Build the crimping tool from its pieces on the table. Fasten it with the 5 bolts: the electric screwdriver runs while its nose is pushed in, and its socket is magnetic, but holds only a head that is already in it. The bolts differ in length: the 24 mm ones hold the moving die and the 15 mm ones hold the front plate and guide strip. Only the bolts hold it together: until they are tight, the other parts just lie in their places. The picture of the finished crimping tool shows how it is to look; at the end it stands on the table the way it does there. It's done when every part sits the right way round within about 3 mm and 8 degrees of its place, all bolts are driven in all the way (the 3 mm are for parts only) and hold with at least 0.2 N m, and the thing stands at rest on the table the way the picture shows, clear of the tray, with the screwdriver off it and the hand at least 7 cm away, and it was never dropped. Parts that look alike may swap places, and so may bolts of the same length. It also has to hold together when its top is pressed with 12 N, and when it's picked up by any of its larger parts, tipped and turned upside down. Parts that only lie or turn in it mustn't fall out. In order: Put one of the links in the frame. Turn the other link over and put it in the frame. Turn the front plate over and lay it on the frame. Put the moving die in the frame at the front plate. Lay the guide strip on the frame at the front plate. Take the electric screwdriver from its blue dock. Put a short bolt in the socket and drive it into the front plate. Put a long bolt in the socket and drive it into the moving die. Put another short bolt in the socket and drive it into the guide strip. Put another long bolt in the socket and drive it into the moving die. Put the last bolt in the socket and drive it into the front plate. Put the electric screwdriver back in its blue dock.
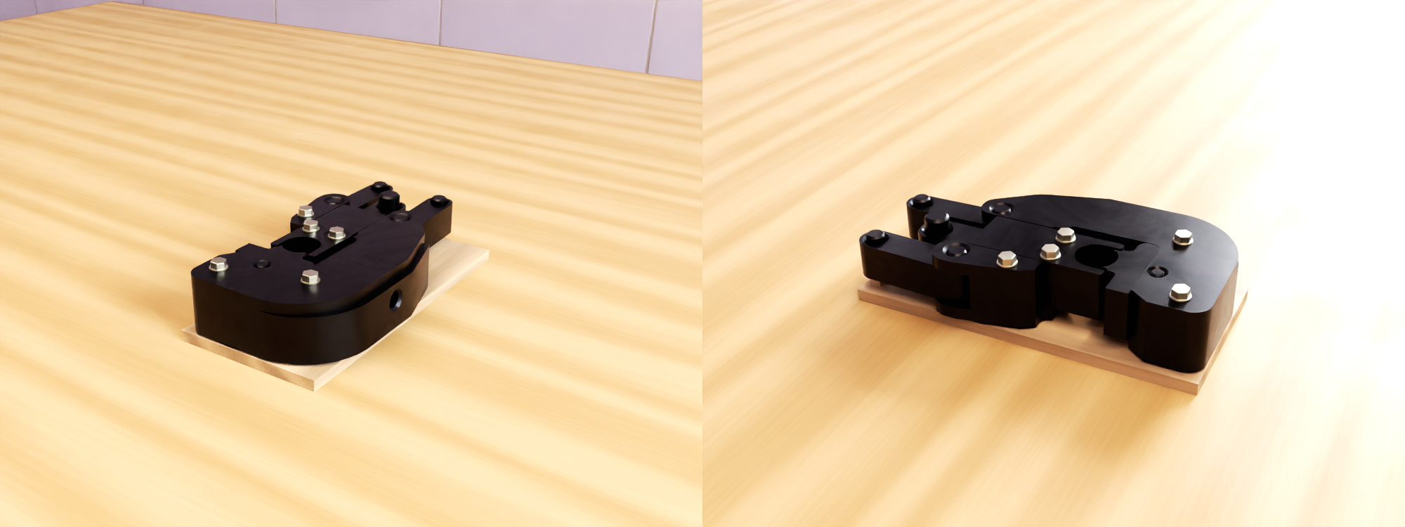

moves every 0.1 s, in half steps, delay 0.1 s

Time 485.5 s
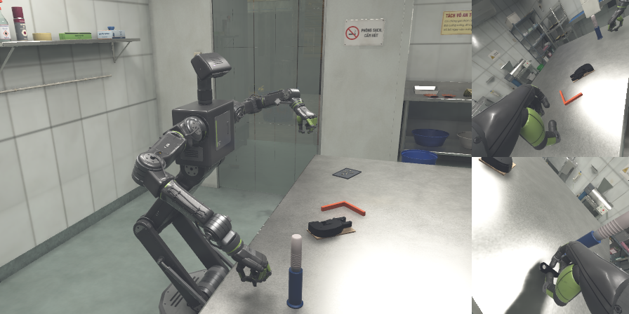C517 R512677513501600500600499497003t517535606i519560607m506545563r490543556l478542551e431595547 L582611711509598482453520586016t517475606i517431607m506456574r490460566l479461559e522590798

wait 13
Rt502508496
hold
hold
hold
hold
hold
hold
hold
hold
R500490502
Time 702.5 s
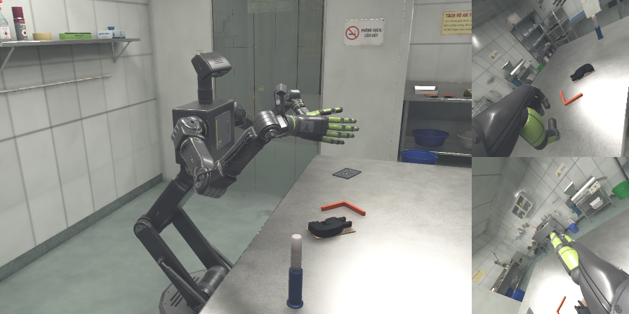C517 R565559551550504587587505450029t555604574i526643597m504653602r483645597l460623585e475612552 L582612710509598481453521586011t518472606i518434608m506457574r490460566l478461559e532619784

R453514418508524474500
R457528419505526478500
R459540419504528481500
R462552420505528485500
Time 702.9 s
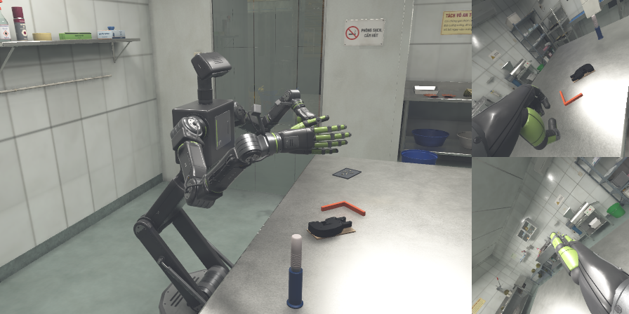C517 R557562535563492577577493437029t555604574i526643597m504653602r483645597l460623585e469619554 L582612710509598481453521586011t518472606i518434608m506457574r490460566l478461559e532619784

R464562422506530490500
R467566427505530495500
R471570435503528495500
R472576441504528499500
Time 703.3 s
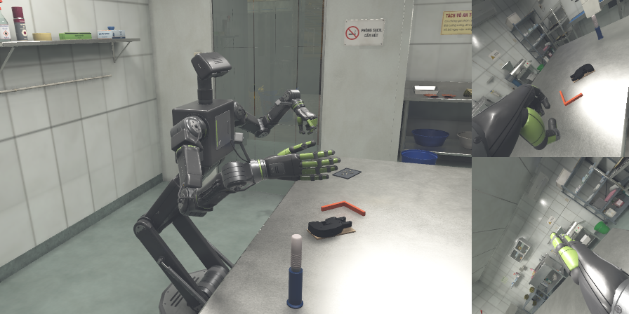C517 R550575517577484561560490421029t555604574i526643597m504653602r483645597l460623585e463629558 L582612710509598481453521586011t518472606i518434608m506457574r490460566l478461559e532619784

R472582447503526503500
R472586455502524508500
R473592461502522510500
R469594464502522510500
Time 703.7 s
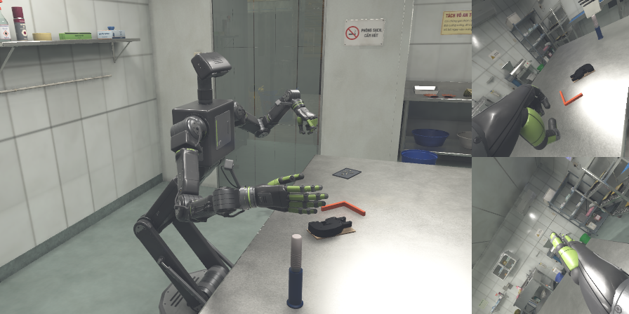C517 R545593504588484544544493410029t555604574i526643597m504653602r483645597l460623585e458637563 L582612710509598481453521586011t518472606i518434608m506457574r490460566l478461559e532619784

R470594466503522512500
R472592465503522512500e478522519
R476590464501522512500
R478584464501520512500
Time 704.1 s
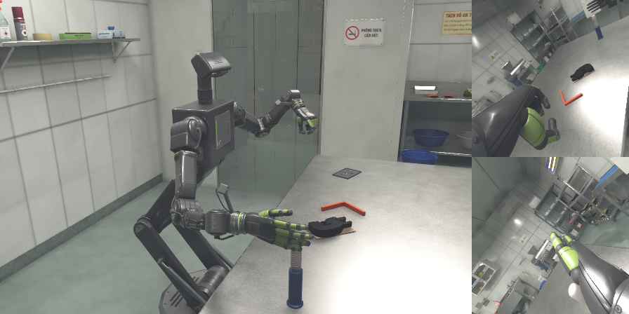C517 R539614495595491529529497404029t555604574i526643597m504653602r483645597l460623585e454643569 L582612710510598481453521586011t518472606i518434608m506457574r490460566l478461559e532619784

R479576468502518510500
R482558475502516508500
R489540486501510506500
R492518493501506504500
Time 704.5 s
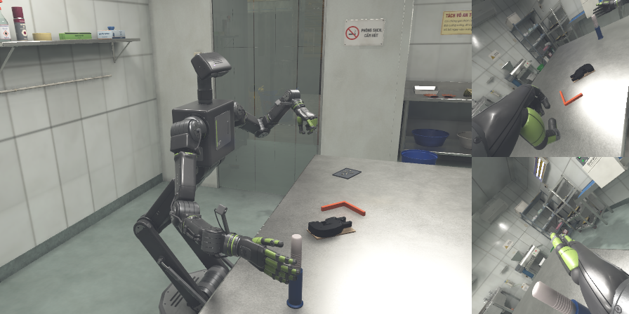C517 R535631487599498515515500401029t555604574i526643597m504653602r483645597l460623585e453646572 L582612710509598481453521586011t518472606i518434608m506457574r490460566l478461559e532619784

hold
hold
hold
hold
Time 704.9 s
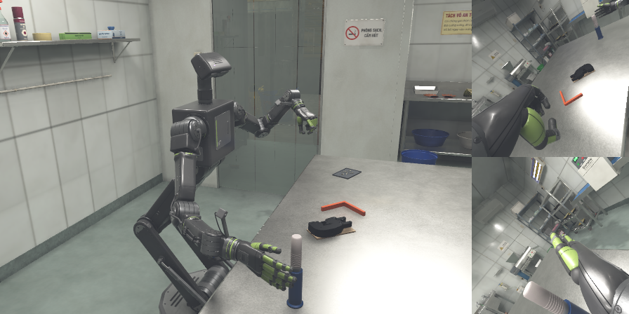C517 R534634486599500513513500401029t555604574i526643597m504653602r483645597l460623585e453646572 L582612710509598481453521586011t518472606i518434608m506457574r490460566l478461559e532619784

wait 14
R500498502
R510498510
R525496521
R540498534
R551498544
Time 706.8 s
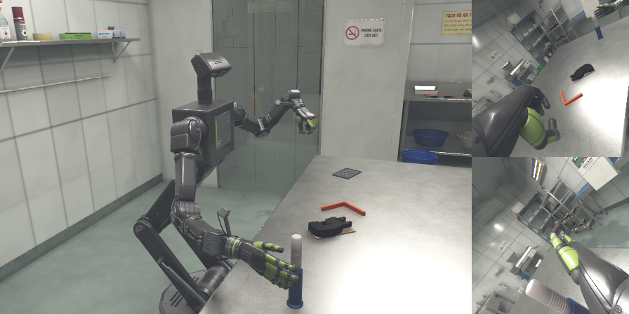C517 R538634489599500513513500401029t555604574i526643597m504653602r483645597l460623585e454648574 L582612710510598481453521586011t518472606i518434608m506457574r490460566l478461559e532619784

R553498544
R547498537
R537498529
R526498523
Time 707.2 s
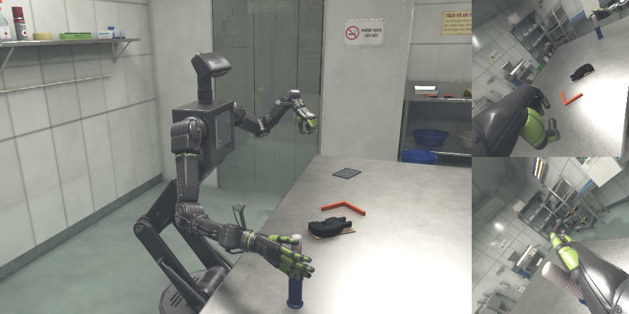C517 R549634497599500513513500401029t555604574i526643597m504653602r483645597l460623585e457650578 L582612710509598481453521586011t518472606i518434608m506457574r490460566l478461559e532619784

R520498518
R516496515
R508496510t499501500
R503498505t501500500
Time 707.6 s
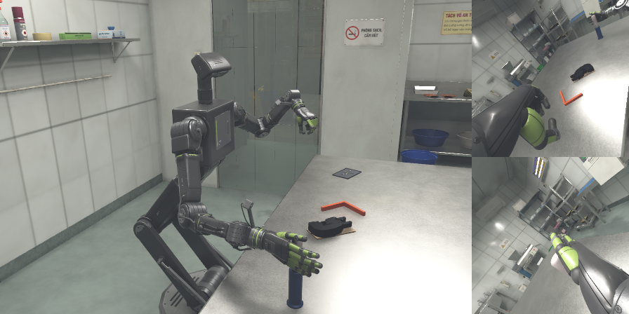C517 R553634501599500513513500401029t555604574i526643597m504653602r483645597l460623585e459651579 L582612710509598481453521586011t518472606i518434608m506457574r490460566l478461559e532619784

Rt499500500
Rt499500500
hold
Rt499500500
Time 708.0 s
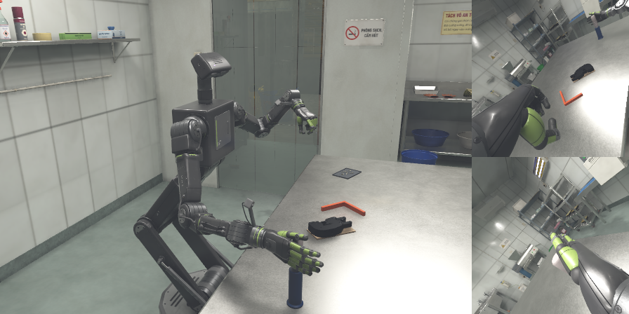C517 R553634501599500513513500401029t555604574i526643597m504653602r483645597l460623585e459651579 L582612710509598481453521586011t518472606i518434608m506457574r490460566l478461559e532619784

Ri500496505m500499502
Rt502498501i499478514m500486511r500494506l500498502
Rt504497503i498457514m501460518r502474516l502487510
Rt506496503i497452505m501442510r503452514l505467514
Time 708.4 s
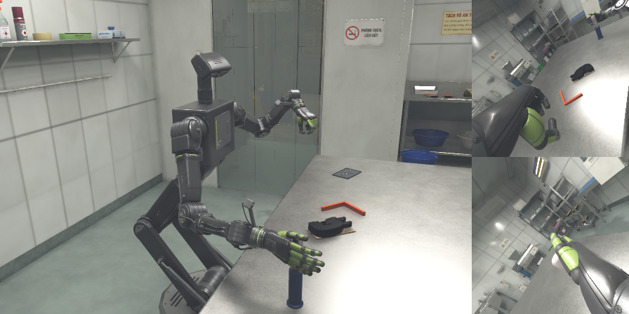C517 R553634501599500513513500401011t556602575i525620611m504637614r483637605l461620588e459651579 L582612710509598481453521586011t518472606i518434608m506457574r490460566l478461559e532619784

Rt504496504i498463496m501452499r503450504l506460507
Rt506495503i499480495m500472494r502461494l505464497
Rt501497503i500491497l503478494
Rt503497501i500496498m500494497r500491497
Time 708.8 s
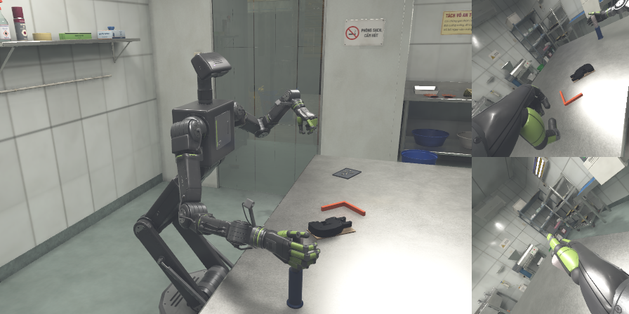C517 R553634501599500513513500401000t562597579i523583606m505587614r487582607l467574593e459651579 L582612710509598481453521586011t518472606i518434608m506457574r490460566l478461559e532619784

Rt502498501r500497498l501495498
Rt504496502i500499499
Rt502499500i499486493m500485492r501486492l502488492
R502498502
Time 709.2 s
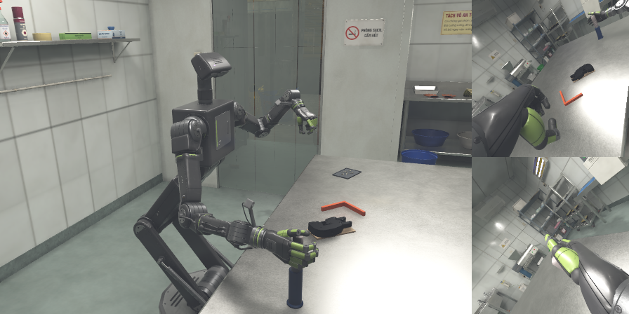C517 R553634501599500513513500401000t565594581i523578604m505581610r487576604l469567590e459651579 L582612710509598481453521586011t518472606i518434608m506457574r490460566l478461559e532619784

R502498502i499488492m500486492r501487492l501490493
R502498502i500490491m500489490r501489490l501492492
R504498501i500491490m500490490r500490490l500501501
R504500501i500492490m500491489r500492489
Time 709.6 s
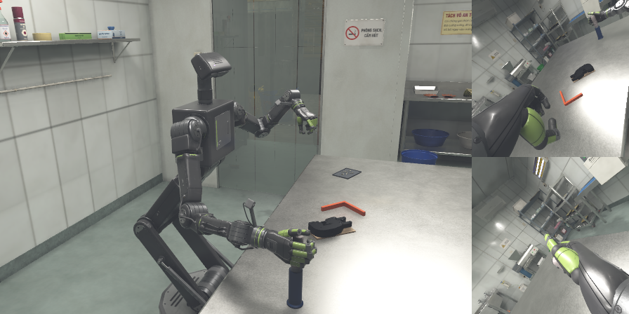C517 R554634501599500513513500401000t565595580i522561591m505563596r488558591l470556583e460651579 L582612710509598481453521586011t518472606i518434608m506457574r490460566l478461559e532619784

R503500503i500494490m500493489r500494489
Ri500494490m500494489r500494489
Ri500500501m500493488r500499500
Rm500493488r500501503
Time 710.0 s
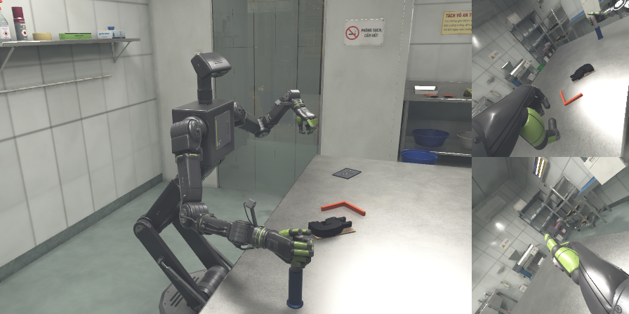C517 R555634501599500513513500401000t566595580i522556584m505554583r488552582l470560586e460650579 L582612710509598481453521586011t518472606i518434608m506457574r490460566l478461559e532619784

R500500502i500500499m500500499r500500499l500498498
Ri500499499m500500499r500500499
Rm500499499
Ri500499498m500499499r500499499l500498498
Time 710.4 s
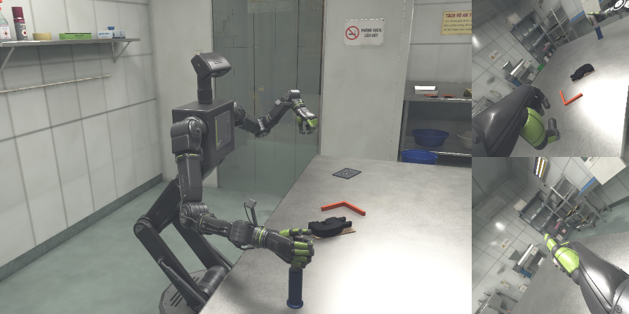C517 R555634501599500513513500401000t566595580i522556585m505553583r488553583l470558584e460650579 L582612710510598481453521586011t518472606i518434608m506457574r490460566l478461559e532619784

Ri500499498l500498498
hold
Rl500498499
Rm500499498
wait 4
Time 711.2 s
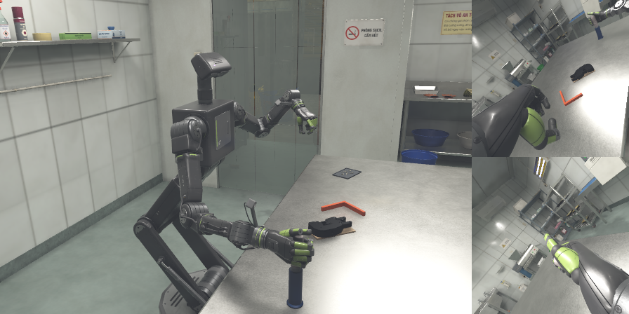C517 R555634501599500513513499401000t566595580i522556584m505553583r488552582l470556582e460650579 L582612710509598481453521586011t518472606i518434608m506457574r490460566l478461559e532619784

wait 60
R500496502 L501502504t499496500i500505500
R500480502 L508516510502496502500
R500458502 L520532516502494502500
R500436502r500499499 L530550524505492503500t500501500i500501500
R498420502 L538564531505488503500t501499499i501503498m500500499r500500499l501500499
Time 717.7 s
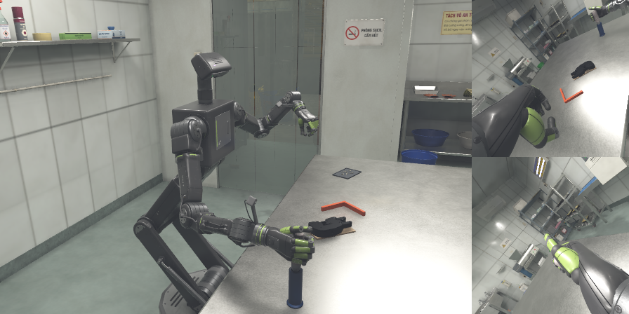C517 R555629501599500513513500401000t565595580i522556584m505552583r488552582l470555582e460649577 L585617712509598483450519585006t517468606i518438608m506457574r490460566l478461559e530622784

R498404502 L542572534505486503500t501496498i501505497m500500497r500500497l501500497
R497392503r500499499 L546574533505486503500t501493498i501507497
R496386501 L548576532505486505500t501494498i501506498m500500497r500500497
R498392511500494502500 L548576532507486505500t499502502i499497503m500500499r500500499e493524487
